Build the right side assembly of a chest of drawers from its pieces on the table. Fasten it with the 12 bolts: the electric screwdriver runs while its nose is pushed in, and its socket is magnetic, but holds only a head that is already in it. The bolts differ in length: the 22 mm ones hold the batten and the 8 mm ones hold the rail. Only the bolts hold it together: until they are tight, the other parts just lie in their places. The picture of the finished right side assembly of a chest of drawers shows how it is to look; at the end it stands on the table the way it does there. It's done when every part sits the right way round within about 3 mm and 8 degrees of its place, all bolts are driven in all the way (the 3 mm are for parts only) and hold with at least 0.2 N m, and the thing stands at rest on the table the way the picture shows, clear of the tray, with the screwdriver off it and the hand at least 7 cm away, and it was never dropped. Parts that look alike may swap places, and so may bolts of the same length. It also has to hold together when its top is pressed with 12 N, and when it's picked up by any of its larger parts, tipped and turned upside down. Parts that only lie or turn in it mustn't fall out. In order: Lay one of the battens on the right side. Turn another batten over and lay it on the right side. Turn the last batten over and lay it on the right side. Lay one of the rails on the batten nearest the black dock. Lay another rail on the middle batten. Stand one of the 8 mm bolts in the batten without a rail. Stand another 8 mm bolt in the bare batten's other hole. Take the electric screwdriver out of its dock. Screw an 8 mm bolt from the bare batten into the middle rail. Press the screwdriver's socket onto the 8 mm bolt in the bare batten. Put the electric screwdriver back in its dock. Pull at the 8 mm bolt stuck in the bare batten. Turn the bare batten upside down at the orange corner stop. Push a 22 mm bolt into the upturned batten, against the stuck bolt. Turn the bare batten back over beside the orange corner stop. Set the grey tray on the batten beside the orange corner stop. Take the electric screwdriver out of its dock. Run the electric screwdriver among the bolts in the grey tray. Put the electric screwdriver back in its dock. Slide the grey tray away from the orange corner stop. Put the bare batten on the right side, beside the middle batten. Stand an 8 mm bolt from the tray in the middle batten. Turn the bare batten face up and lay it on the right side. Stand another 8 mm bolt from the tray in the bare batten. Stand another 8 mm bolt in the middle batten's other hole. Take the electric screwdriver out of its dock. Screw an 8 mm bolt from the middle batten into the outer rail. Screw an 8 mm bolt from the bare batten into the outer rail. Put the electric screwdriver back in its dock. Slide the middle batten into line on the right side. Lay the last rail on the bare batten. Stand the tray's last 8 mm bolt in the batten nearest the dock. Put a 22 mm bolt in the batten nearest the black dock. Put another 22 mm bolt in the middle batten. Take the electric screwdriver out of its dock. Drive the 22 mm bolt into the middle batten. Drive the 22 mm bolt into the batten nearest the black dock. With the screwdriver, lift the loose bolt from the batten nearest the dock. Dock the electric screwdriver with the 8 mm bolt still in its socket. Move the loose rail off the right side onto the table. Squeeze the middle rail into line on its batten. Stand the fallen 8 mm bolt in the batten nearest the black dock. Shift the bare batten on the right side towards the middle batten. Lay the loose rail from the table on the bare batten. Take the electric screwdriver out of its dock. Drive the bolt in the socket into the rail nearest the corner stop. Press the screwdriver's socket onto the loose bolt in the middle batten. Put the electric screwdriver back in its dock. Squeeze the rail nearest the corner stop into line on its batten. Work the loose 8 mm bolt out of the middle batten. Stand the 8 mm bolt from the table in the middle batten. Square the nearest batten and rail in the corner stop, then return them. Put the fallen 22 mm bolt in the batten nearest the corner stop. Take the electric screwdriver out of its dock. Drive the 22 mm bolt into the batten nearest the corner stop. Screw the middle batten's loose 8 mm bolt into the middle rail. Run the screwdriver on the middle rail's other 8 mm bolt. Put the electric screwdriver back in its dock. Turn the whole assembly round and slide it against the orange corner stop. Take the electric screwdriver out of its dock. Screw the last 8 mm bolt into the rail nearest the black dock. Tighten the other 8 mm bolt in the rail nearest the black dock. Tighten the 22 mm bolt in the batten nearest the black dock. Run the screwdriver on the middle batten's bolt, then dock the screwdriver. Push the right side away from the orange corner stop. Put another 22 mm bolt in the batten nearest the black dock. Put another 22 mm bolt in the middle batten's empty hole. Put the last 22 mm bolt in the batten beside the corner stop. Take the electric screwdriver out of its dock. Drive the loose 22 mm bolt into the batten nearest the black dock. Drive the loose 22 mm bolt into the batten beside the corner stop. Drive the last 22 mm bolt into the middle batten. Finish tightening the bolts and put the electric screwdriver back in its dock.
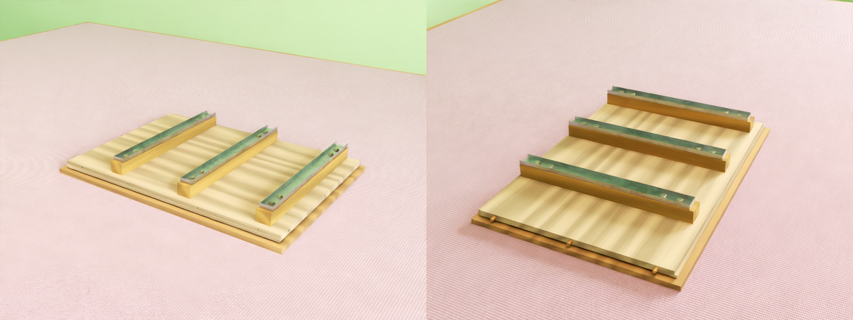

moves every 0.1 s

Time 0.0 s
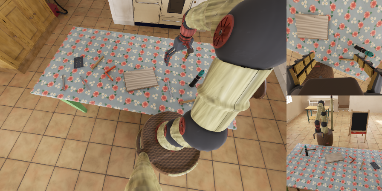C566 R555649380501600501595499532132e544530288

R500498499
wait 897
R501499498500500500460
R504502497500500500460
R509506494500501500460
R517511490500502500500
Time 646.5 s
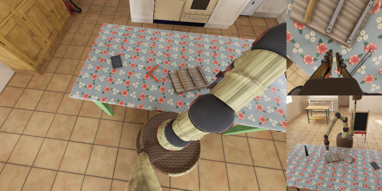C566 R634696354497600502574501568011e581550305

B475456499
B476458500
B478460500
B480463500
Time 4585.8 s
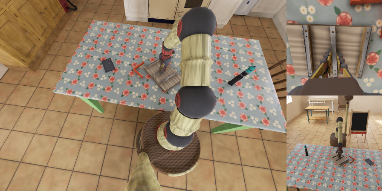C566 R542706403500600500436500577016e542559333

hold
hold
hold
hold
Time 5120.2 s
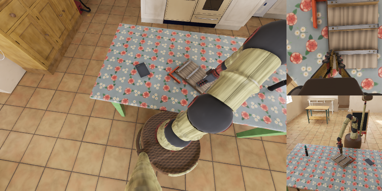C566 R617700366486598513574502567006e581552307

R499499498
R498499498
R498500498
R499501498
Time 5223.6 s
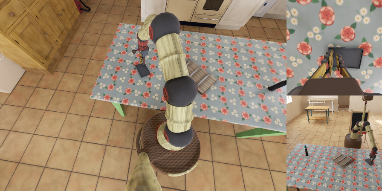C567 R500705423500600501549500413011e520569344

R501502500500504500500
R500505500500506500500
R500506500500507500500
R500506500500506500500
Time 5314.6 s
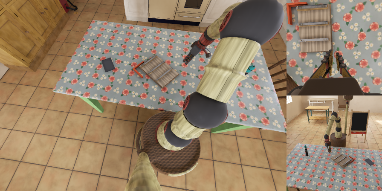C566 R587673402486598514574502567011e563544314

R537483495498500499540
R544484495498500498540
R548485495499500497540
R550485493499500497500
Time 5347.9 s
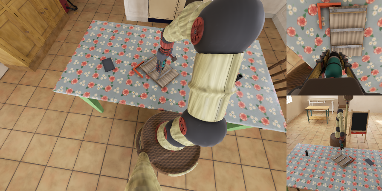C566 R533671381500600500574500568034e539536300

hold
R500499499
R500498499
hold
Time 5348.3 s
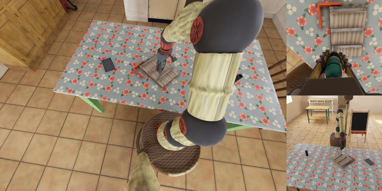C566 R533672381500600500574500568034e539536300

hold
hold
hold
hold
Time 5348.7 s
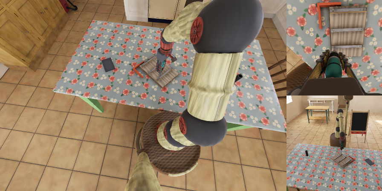C566 R533672381500600500574500568034e539536300

hold
hold
hold
hold
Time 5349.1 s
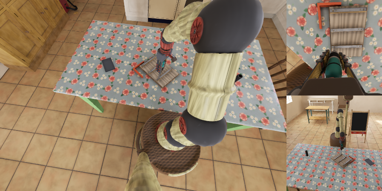C566 R533672381500600500574500568034e539536300

hold
hold
hold
hold
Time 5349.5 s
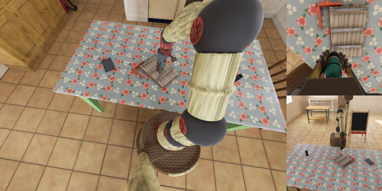C566 R533672381500600500574500568034e539536300

hold
hold
hold
hold
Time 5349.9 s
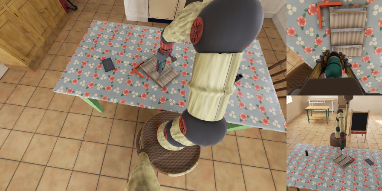C566 R533672381500600500574500568034e539536300

hold
hold
hold
hold
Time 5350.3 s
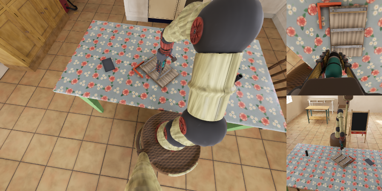C566 R533672381500600500574500568034e539536300

hold
hold
hold
hold
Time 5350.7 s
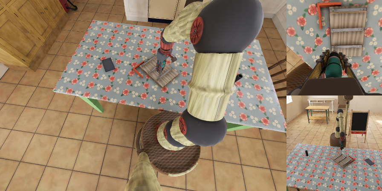C566 R533672381500600500574500568034e539536300

hold
R501498498
R501500498
R501501497
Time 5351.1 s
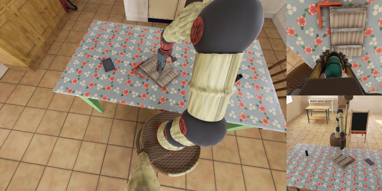C566 R533672381500600500574500568034e539536300

R501502498
R500502498
R500502498
R500502498
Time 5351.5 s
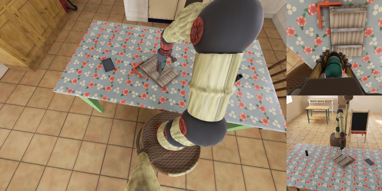C566 R533672381500600500574500568034e539536300

R501502498
R501502499
hold
hold
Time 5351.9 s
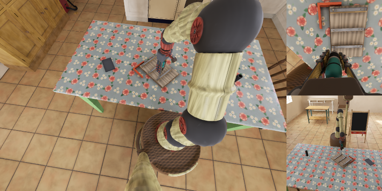C566 R533672381499600500574501568034e539537300

R501502498
R501501498500500499500
R501502498
hold
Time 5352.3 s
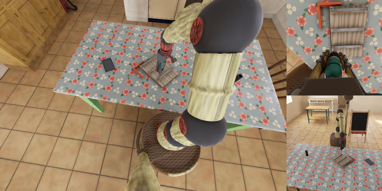C566 R533673381499600500574500568034e539537300

hold
R501502499
hold
R501502498
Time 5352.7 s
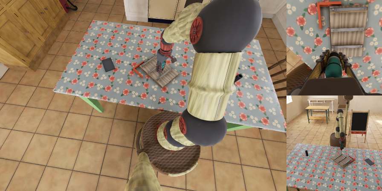C566 R533673381499600500574500568034e539537301

hold
hold
hold
R501502499
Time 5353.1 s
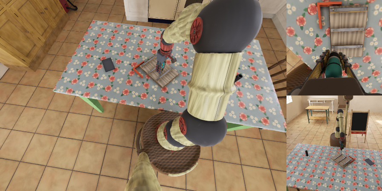C566 R533673381499600500574500568034e539537301

hold
R501502498
R501502498
hold
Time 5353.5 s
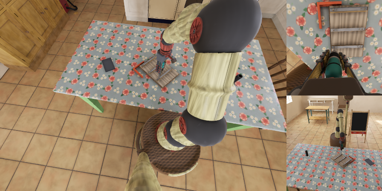C566 R533673381500600500574500568034e539537301

hold
hold
R501502498
hold
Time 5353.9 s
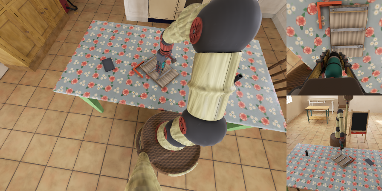C566 R533674381500600500574500568034e539537301

R501502498
hold
hold
R501502499
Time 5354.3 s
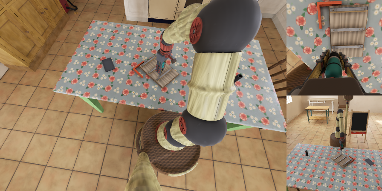C566 R533674381500600500574500568034e539537301

hold
R501502498
R501502498
hold
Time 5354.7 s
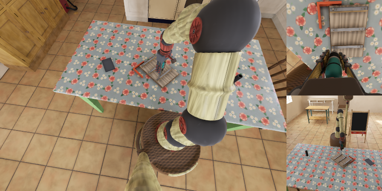C566 R533674381500600500574500568034e539537301

hold
hold
R501502498
hold
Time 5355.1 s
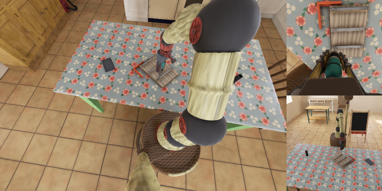C566 R533674381500600500574500568034e539537301

R501502498
hold
hold
R501502498
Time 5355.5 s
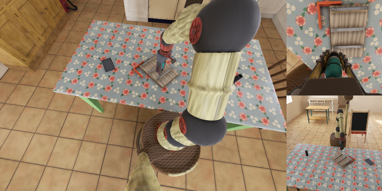C566 R533674381500600500574500568034e539537301

hold
R501502498
hold
hold
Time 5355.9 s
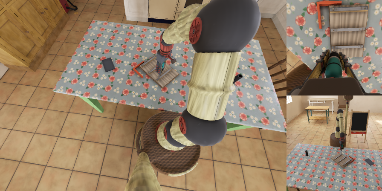C566 R533674381500600500574500568034e539537301

hold
R501502498
hold
hold
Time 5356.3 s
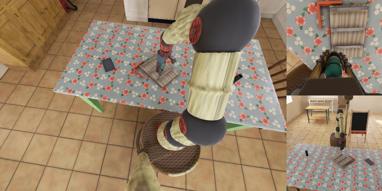C566 R533674381500600500573500568034e539537301

hold
hold
R501502499
hold
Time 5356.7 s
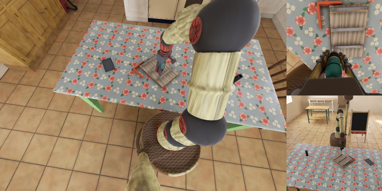C566 R533675381500600500574500568034e539537302

hold
R501502498
hold
hold
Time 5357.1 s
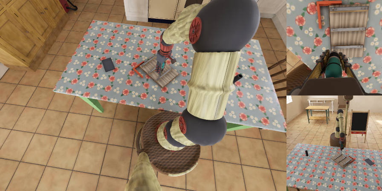C566 R533675381500600500574500568034e539537302

hold
hold
R501502498500499500500
R501500498500495500500
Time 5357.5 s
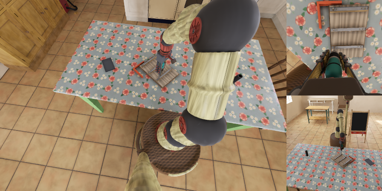C566 R533675381500600500574500568034e539537301

R501495499500493499500
R501481499
R500472499
R498473500
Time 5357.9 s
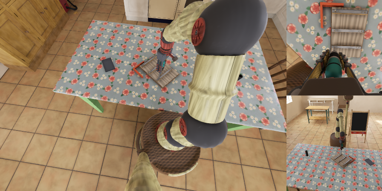C566 R533670380500600500569500572034e539535297

R496485501
hold
hold
hold
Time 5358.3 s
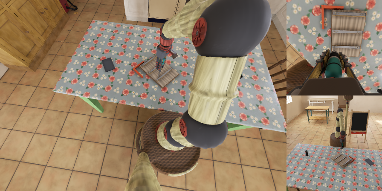C566 R532665381501600500569500572034e539535297

hold
hold
hold
hold
hold
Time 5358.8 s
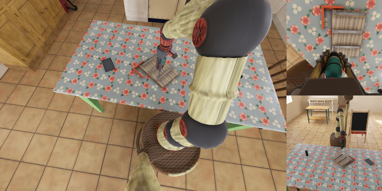C566 R532665381500600500569500572034e539535296

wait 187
R499497500
R496498504
R492498510
R485499517500501501500
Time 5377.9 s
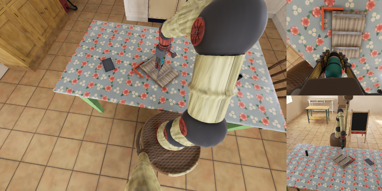C566 R530665384501600500569500572034e538535299

R478499525
R471499532500502500500
R467499538500502500500
R465499540501502500500
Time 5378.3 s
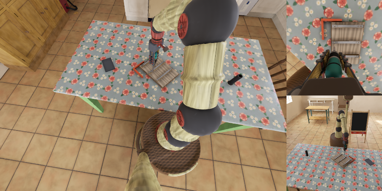C566 R520666395500600499571500571034e533540310

R465499538501502501500
R466499535501502501500
R469500532501502501500
R476502527
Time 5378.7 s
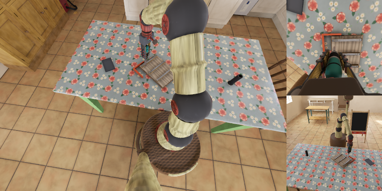C566 R505667410500600499573500569034e527547323

R483502521
R490503512501501501500
R496502506
R500500502
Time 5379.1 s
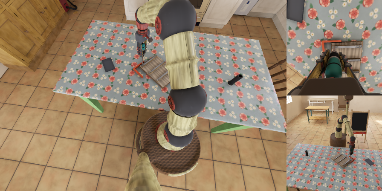C567 R498669418500600500574500567034e524552328

R501499500
hold
hold
hold
hold
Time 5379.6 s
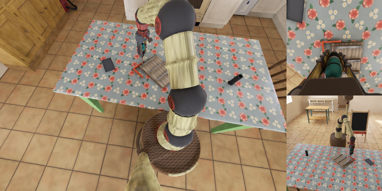C566 R498670419500600500574500567034e524552328

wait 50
R501498498
R502499497
R503499497
R504499497
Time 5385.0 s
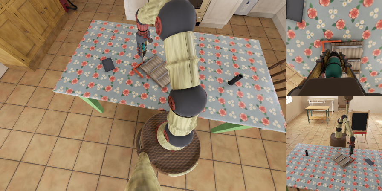C566 R499670418500600500574500567034e524552328

R504500497
R503501497
hold
R501499499
